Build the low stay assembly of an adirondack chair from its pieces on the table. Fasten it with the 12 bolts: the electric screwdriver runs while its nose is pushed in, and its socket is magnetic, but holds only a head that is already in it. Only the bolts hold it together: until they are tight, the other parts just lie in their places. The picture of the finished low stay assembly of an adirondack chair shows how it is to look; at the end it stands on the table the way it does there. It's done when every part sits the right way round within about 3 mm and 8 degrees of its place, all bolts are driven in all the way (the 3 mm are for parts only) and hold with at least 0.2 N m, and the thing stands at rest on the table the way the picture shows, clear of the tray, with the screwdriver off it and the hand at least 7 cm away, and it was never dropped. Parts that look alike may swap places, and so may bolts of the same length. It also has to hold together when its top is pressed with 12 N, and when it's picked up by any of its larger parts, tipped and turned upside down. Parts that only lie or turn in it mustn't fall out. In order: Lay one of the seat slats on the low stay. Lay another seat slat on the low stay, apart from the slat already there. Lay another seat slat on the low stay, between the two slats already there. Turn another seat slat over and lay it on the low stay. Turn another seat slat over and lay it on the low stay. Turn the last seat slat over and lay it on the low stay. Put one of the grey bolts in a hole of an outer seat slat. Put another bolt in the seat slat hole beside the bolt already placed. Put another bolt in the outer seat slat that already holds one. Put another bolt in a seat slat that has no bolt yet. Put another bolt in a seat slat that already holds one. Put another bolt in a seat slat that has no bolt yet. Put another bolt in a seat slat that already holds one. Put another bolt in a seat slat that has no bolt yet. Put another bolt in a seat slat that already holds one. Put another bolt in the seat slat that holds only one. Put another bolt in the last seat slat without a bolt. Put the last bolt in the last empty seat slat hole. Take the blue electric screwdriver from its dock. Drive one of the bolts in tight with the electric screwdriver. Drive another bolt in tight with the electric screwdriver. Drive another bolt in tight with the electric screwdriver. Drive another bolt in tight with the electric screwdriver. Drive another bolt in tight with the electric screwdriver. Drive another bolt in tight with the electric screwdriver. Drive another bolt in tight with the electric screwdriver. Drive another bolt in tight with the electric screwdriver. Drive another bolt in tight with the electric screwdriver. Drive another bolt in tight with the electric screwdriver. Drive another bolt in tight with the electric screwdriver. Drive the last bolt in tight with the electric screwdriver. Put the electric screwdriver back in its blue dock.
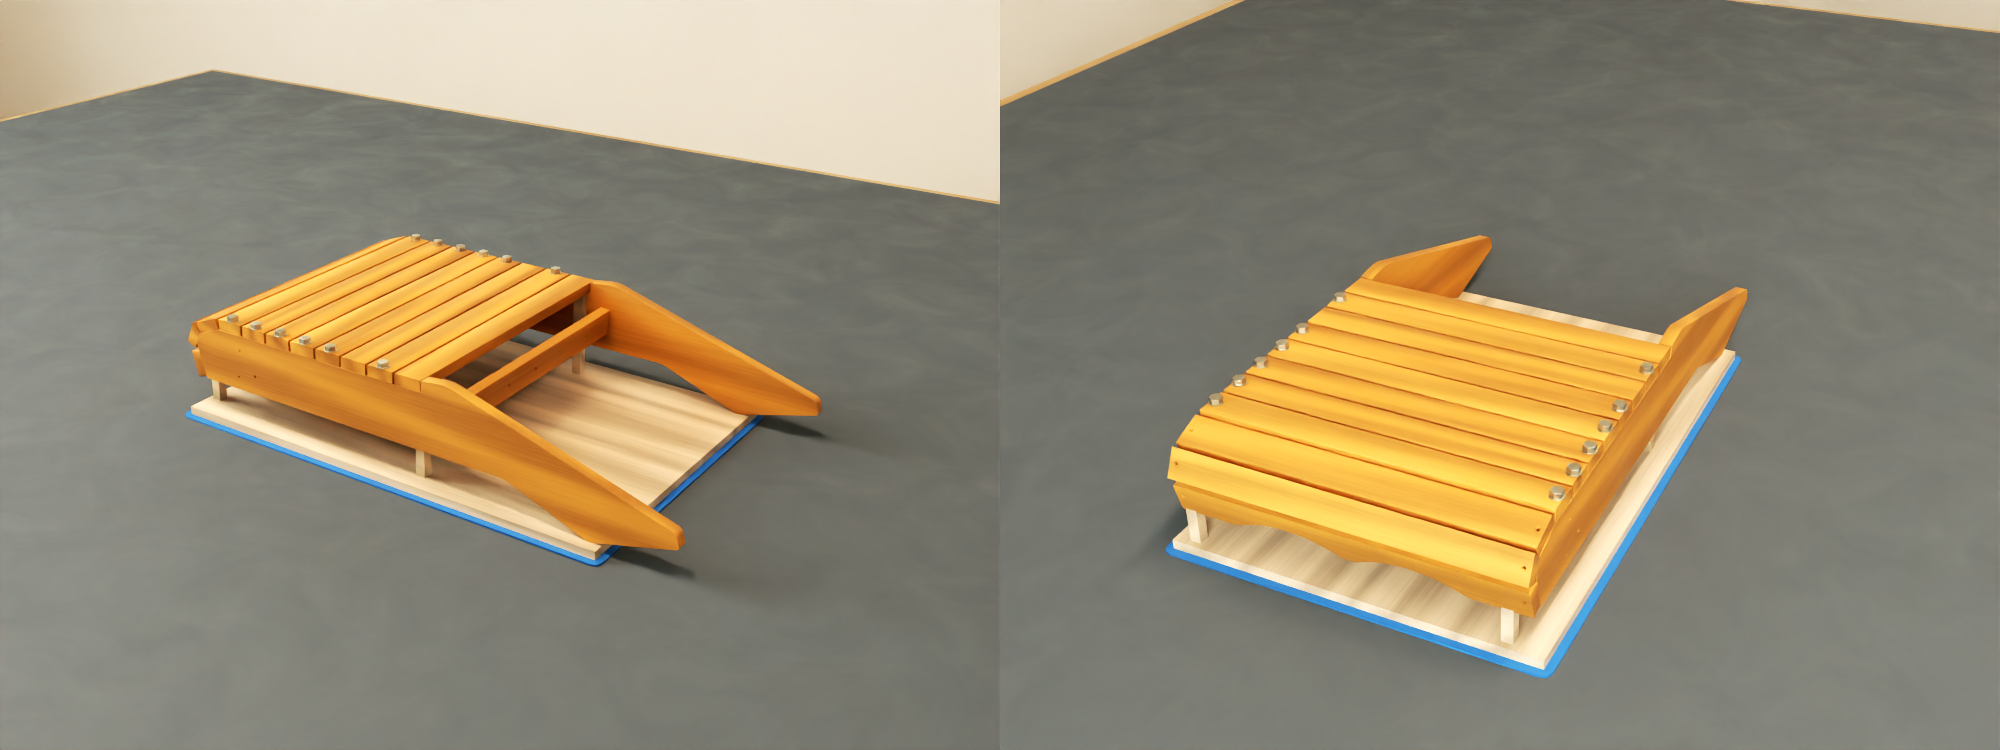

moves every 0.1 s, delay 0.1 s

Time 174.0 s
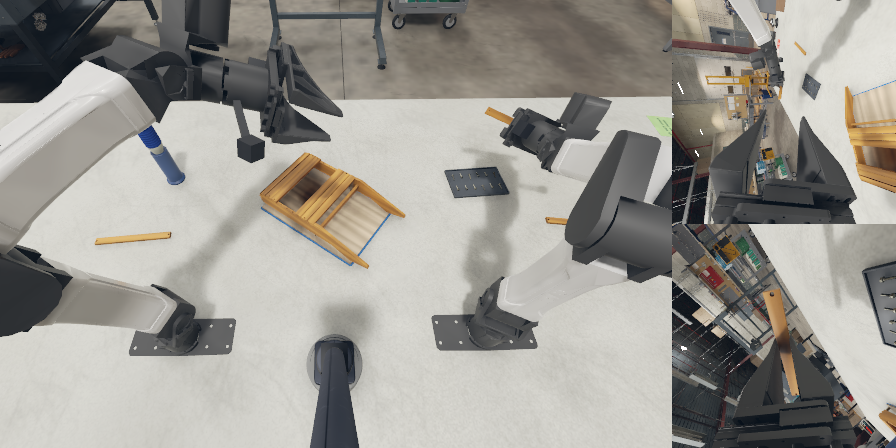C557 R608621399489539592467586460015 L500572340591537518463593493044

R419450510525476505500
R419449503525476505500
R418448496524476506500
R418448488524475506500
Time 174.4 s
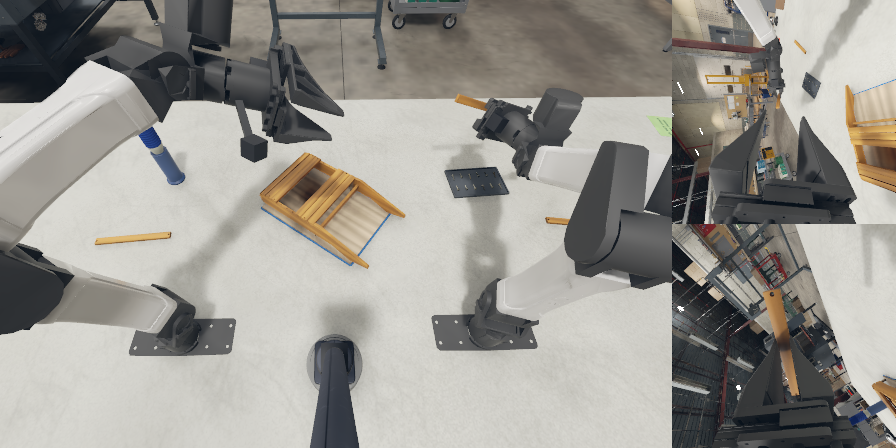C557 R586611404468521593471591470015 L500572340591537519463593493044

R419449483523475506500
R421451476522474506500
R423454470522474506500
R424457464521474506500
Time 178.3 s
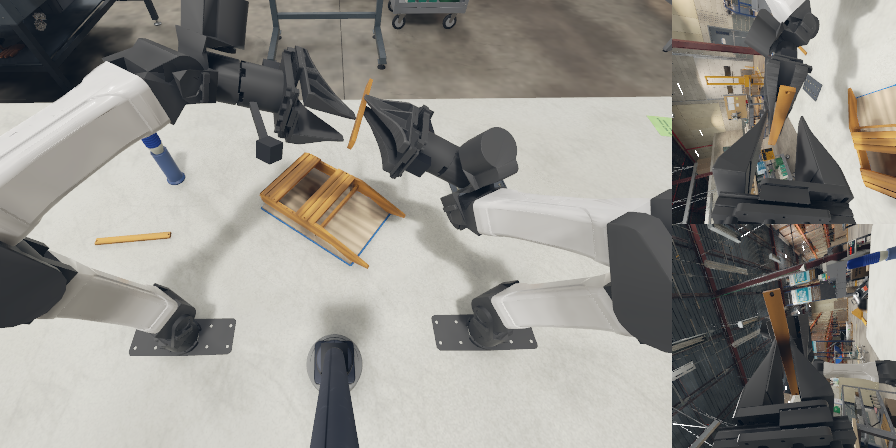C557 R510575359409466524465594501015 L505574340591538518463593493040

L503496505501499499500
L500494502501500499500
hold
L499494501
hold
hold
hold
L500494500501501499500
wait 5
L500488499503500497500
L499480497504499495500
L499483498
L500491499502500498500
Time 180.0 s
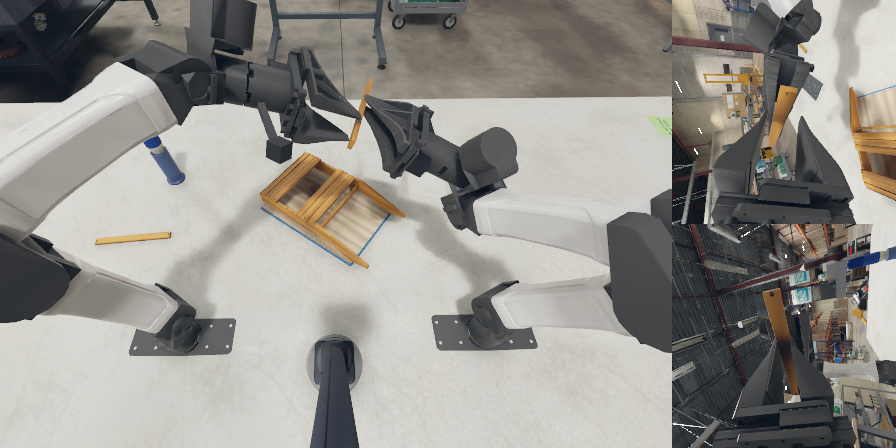C557 R510575359409466524465594501015 L506573342591537520463593493040

L500495500
hold
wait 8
L500497500501500499470
hold
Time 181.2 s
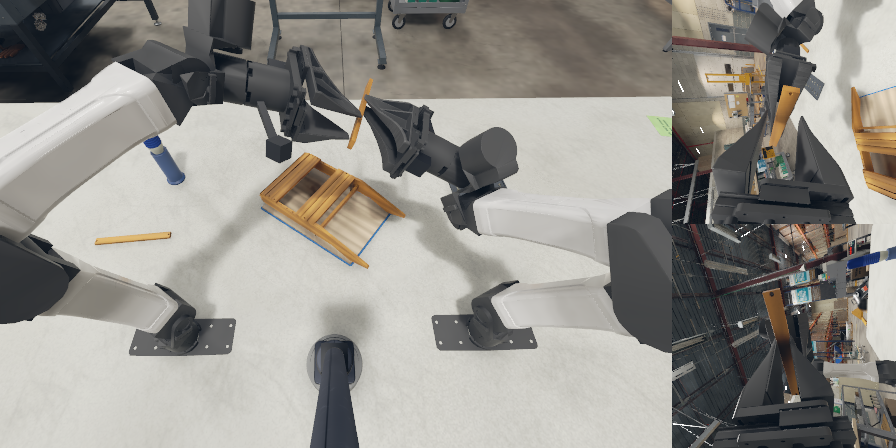C557 R510575359409466524465594501015 L506573342591537520464593493040

hold
L500498500501500500493
hold
hold
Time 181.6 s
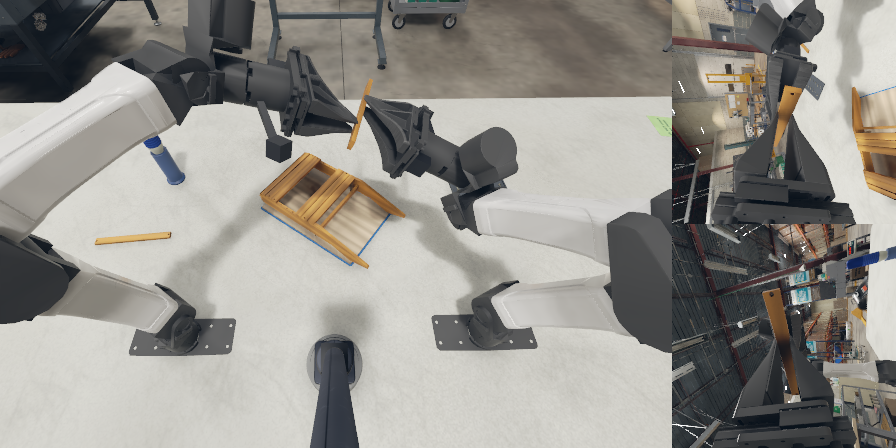C557 R510576359409466524465594501015 L506573341591536520464593494015

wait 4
R501498500500501500514
hold
hold
hold
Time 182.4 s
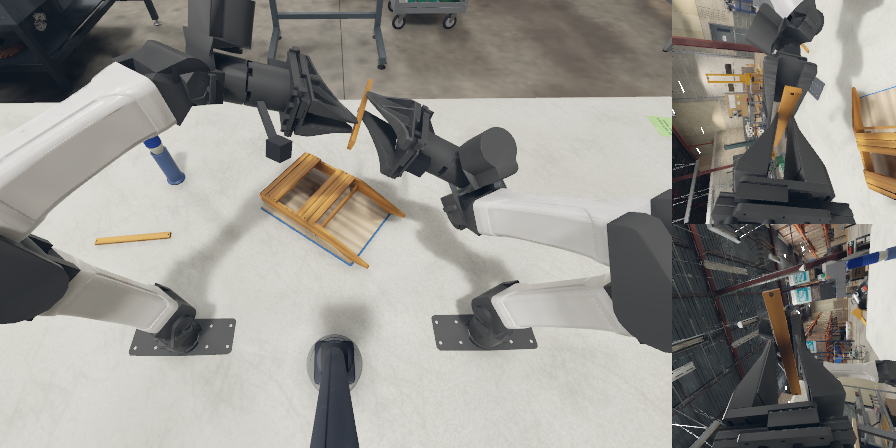C557 R510576359409466524465594501029 L506573341591536520464593494015

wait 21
R502498500 L499498500
R513503496500499501500 L489499503501502501500
R526509492497498501515 L476502507502504504500
R539516509488502503500 L469522521509502514500
R548521533476508505500 L467545536519500525500
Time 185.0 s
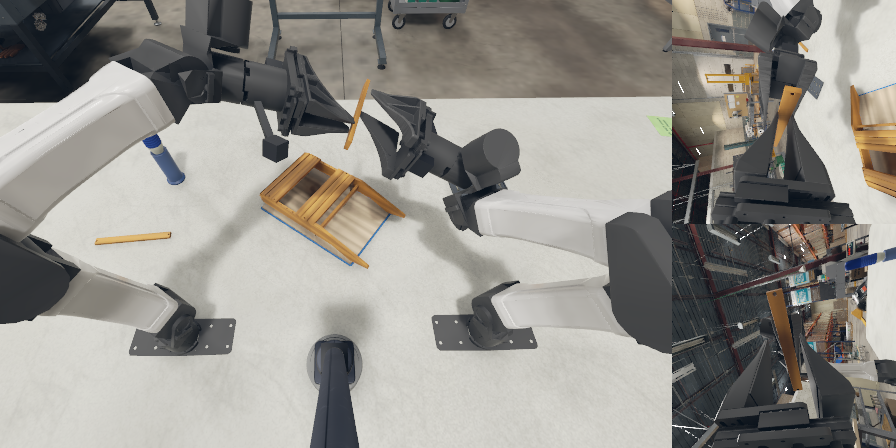C557 R515578361410467527465594498044 L502574344590539521462592495015

R547523553465513509500 L472566540525502535500
R545529567457517511500 L476583539527505543500
R544535572452519514500 L472589538527507547500
R546540572450522516500 L466585535526511549500
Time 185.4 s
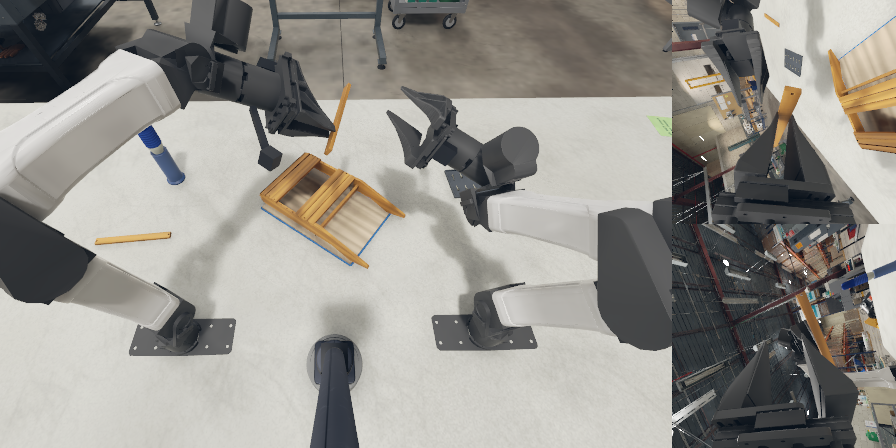C557 R527584375417471547458588478044 L496591354576558529437577512015

R551544565451524518500 L460576529525516550500
R555547559451525519500 L453569524523520551500
R561548553453527520500 L447562521520523552500
R567547549454529521500 L443556518517526551500
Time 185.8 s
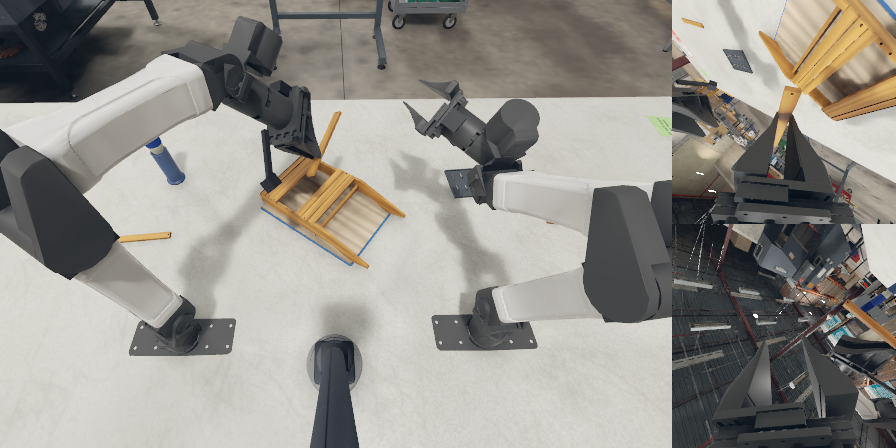C557 R540593391432484572440568458044 L487612360552579533415542533015

R571548542455531523500 L445555516513526548500
R573551535456532524500 L452556514511524542500
R574554527457534526500 L467554512509518530500
R575556519458535527500 L482553508508511517500
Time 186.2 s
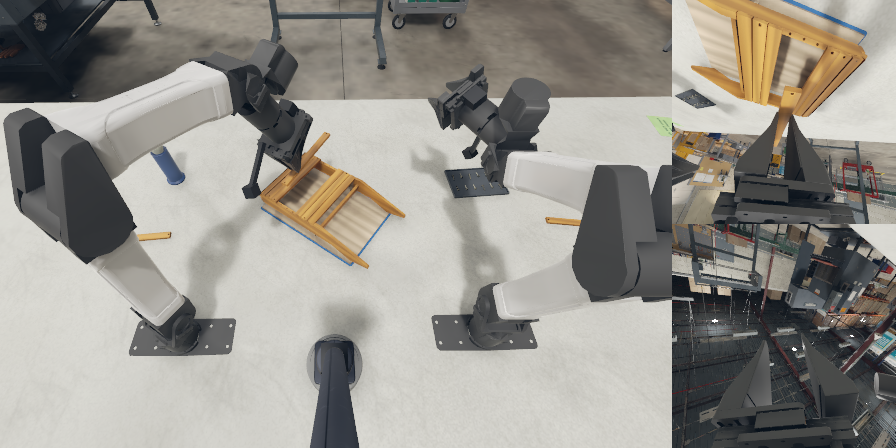C557 R557601401452499588421544457044 L476623364529589535414509550015

R576555510460537527500 L494542505507505506500
R576553503461538528500 L504524506507501497500
R577550496464540527500 L508509507
R577548490465541527500 L508500507506499494500
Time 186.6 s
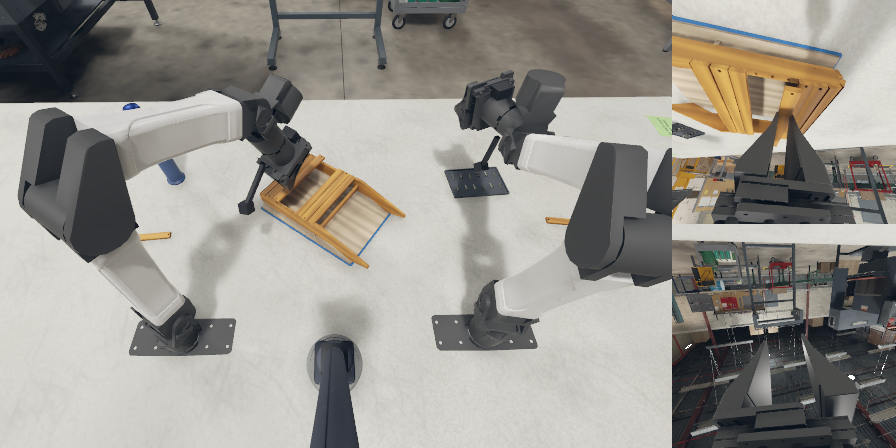C557 R580614405482524595403510479044 L472637363522591535416500555015

R576547483467542527500 L507496505504500496500
R573546475468544527500 L505496502502500497500
R570543467470545526500
R566540461471546525500
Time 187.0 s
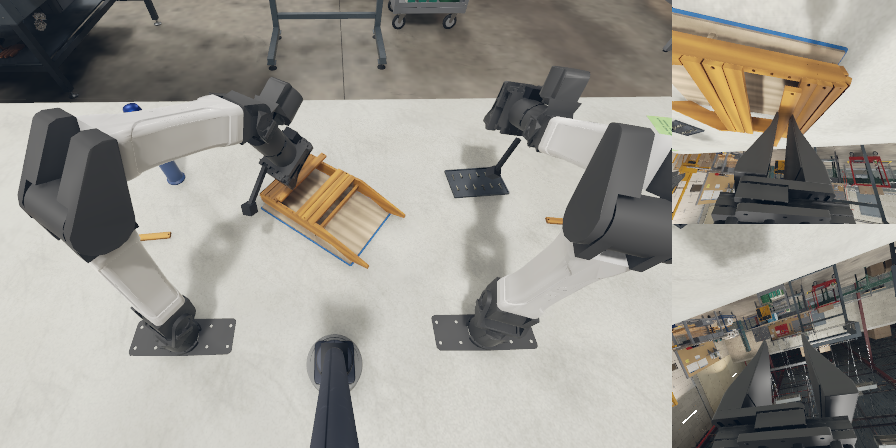C557 R600624402508547588402487515044 L473637364524590537416500555015

R563536456472547524500
R563534452473548523500
R561531446474549521500
R559530440475550520500
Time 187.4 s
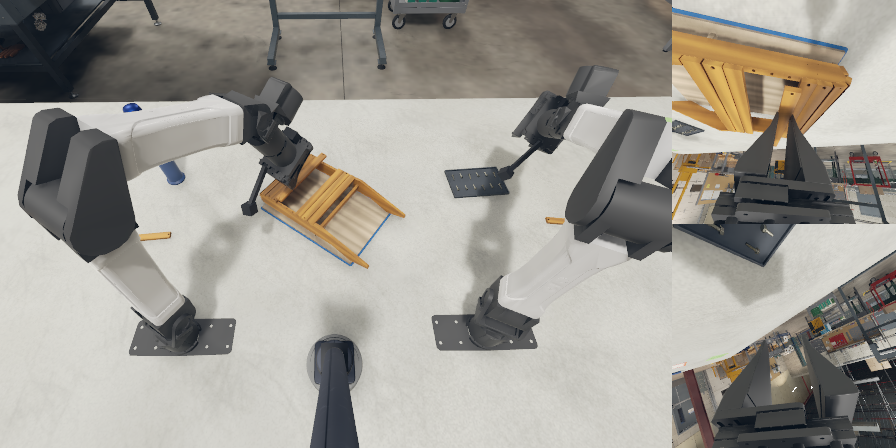C557 R618631392528567569420477555044 L473637364524590537416500555015

R553527433475550518500
R548523429475550517500
R543518425475551515500
R540514423476551514500
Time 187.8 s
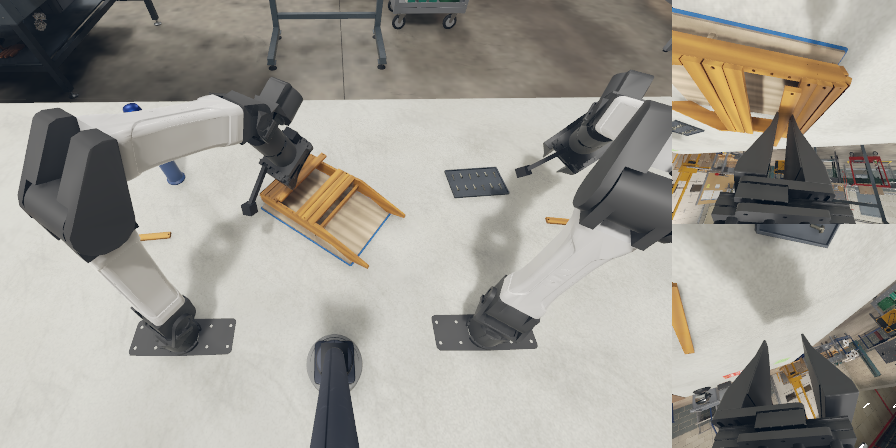C557 R634636376541583539455481587044 L473637364524590537416500555015

R537513422476550512500
R533515422476548510500
R525527433480540507500
R517540448484530505500
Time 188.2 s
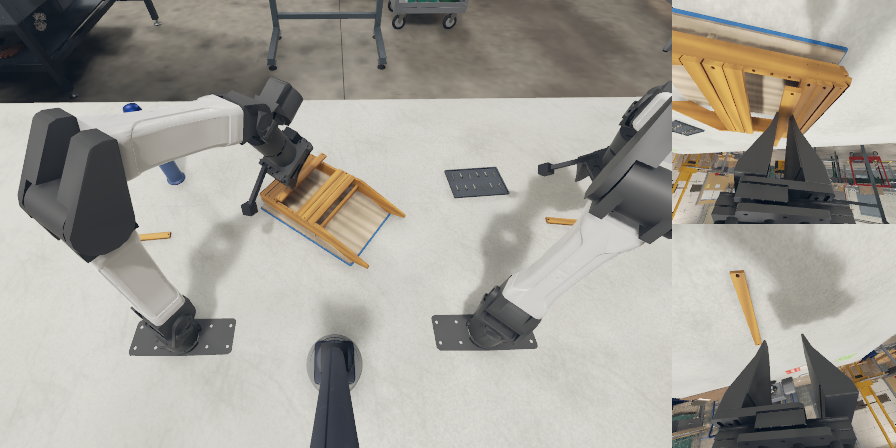C557 R645639358542591506496495600044 L473637364524590537416500555015

R508544467490518503500
R503543485495508502500
R499536495498502502500
R499525502
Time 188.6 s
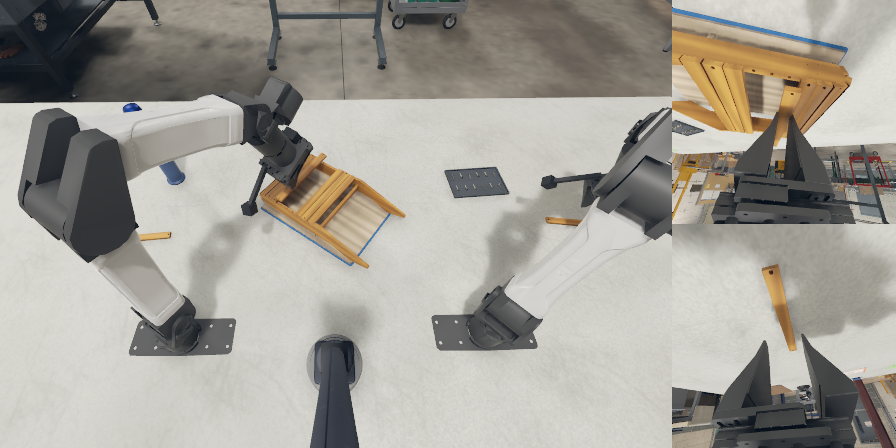C557 R646649349538592493509504599044 L473637364524590537416500555015

R502511506502500499500
R503500506503500499500
R503497505502500499500
hold
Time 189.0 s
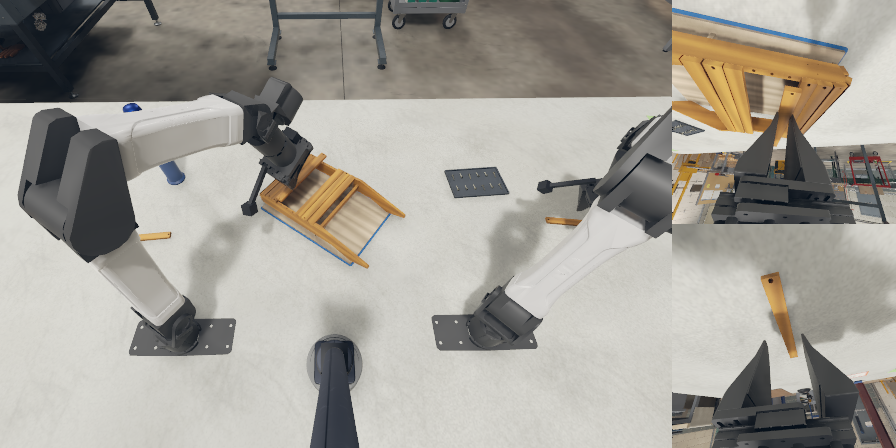C557 R646650351539592494509503600044 L473637364524590537416500555015

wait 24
L503497499500499498500
L502503496497499499500
L502510493493498499500
L502512492492497499500
hold
L501508496495498499500
L500500500499499499500
L500497502501500499500
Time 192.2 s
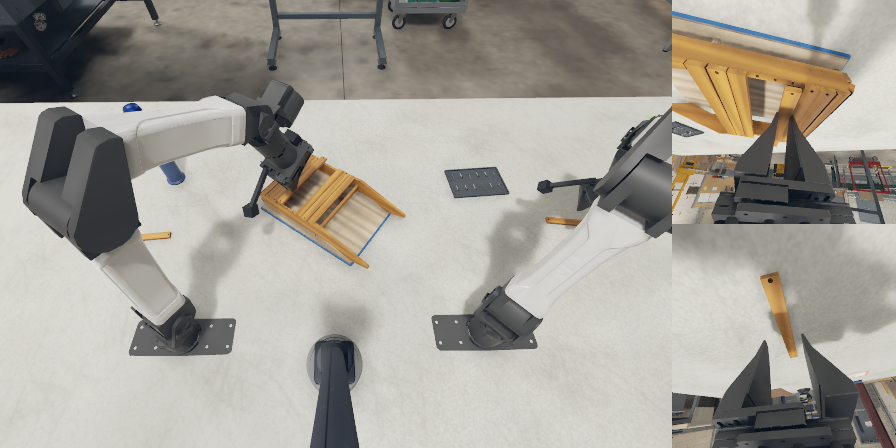C557 R646650351539592494509503600044 L473639363524591534416502553015

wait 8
L500504501499500501500
L499511501497500502500
L499508501498500501500
L499503501499500500500
L499499501
R501497503
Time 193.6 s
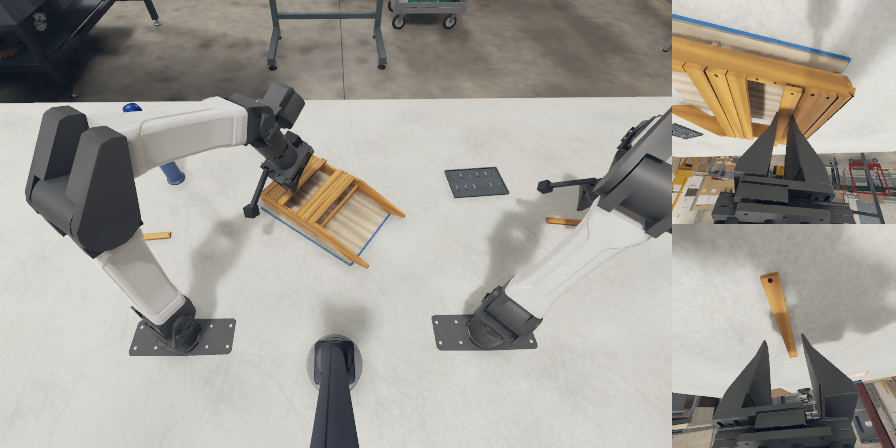C557 R646650351539592494509503600044 L473640363523591533415502553015

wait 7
L499498501501500499515
L499498501501500499505
hold
hold
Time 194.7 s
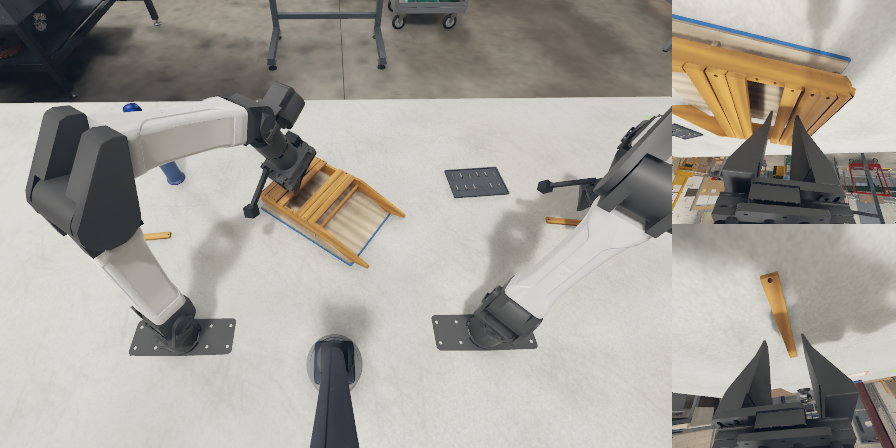C557 R646650351539592494509503600044 L473640363523591533415502553020

hold
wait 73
R500501502501500500488
R494515502498500499500
R488527501495501498500
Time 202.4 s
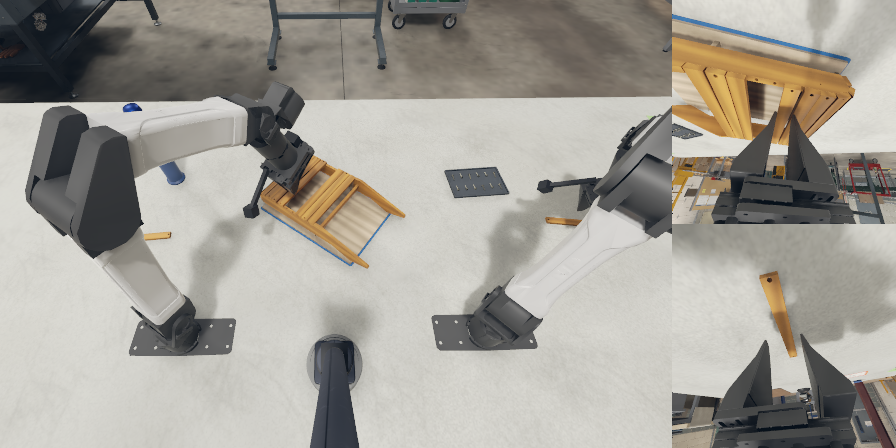C557 R646650351539592494509503600032 L473640363523591533415502553020

R487531501
R488529500495500499500
R495522500497500500500
R503513499500501500500
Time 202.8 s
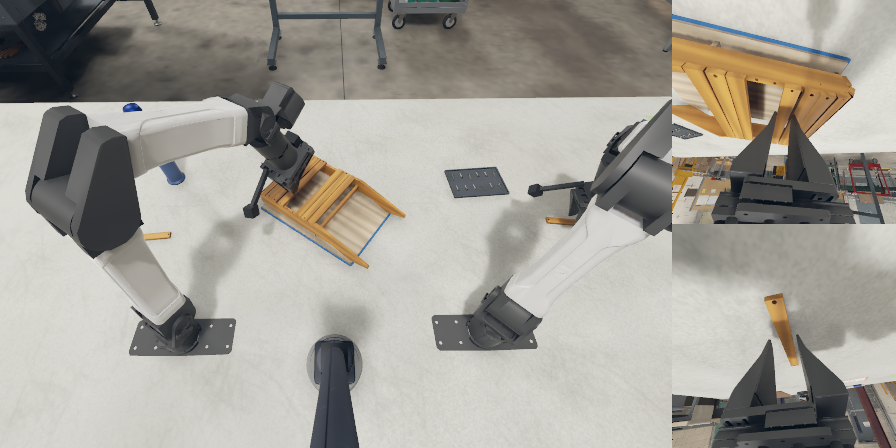C557 R642656351539592491507506600032 L473640363523591533415502553020

R506504500501501499500
R507499502502501498500
R507498503
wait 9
R508498503
R515494506504501496500
R521490509506501494500
R517492507505501495500
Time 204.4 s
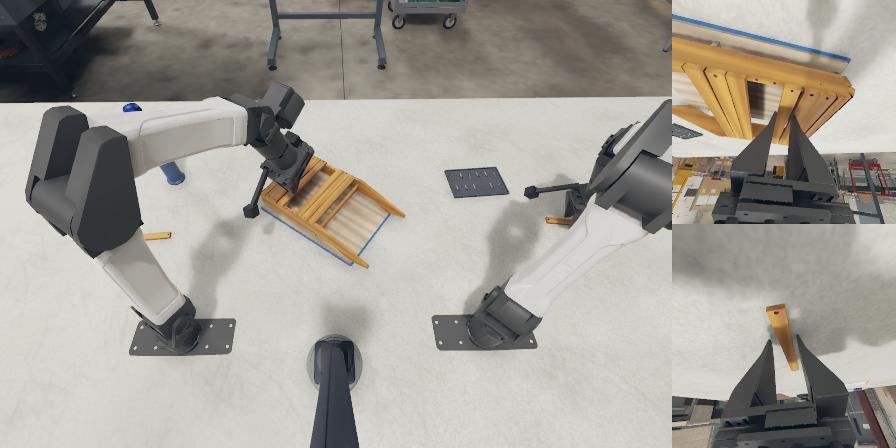C557 R643656351540591492508505600032 L473640363523591533415502553020

R508496504503500498500
R502498502501500499500
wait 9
R501499501500500500478
hold
